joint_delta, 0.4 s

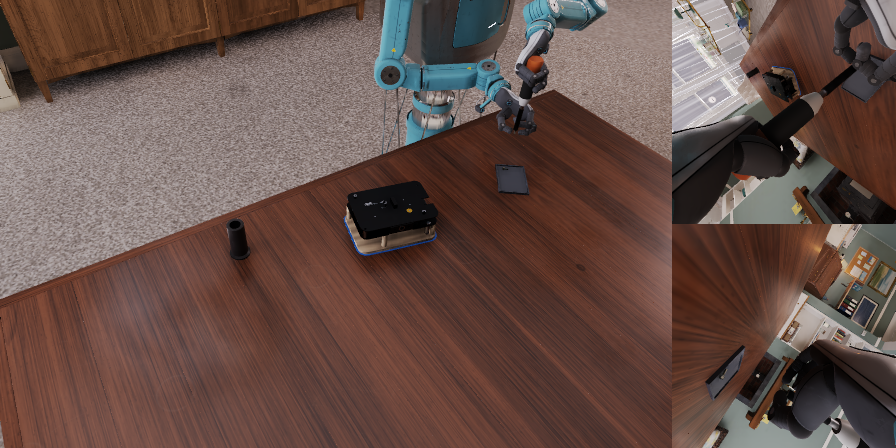R joints 9 15 -50 106 -67 -68 -1, 465 -165 853, 60 -77 -21, 79 61 2, 5, tips 18 32 107, 18 61 108, 6 43 74. L joints 63 2 -73 99 12 -54 -46, 518 -172 1027, 95 -16 -27, 23 94 24, 0, tips 36 -65 102, 19 -34 73, 5 -34 72. Torso joints 308. Base. Camera 1139 -1228 1698, -57 40 -72, 57 82 0

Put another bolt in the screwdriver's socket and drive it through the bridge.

R496491493500490493497499t500500500i501500500m500500500 L504504508504508490503500t498494496i502487483m501491480 B500500500
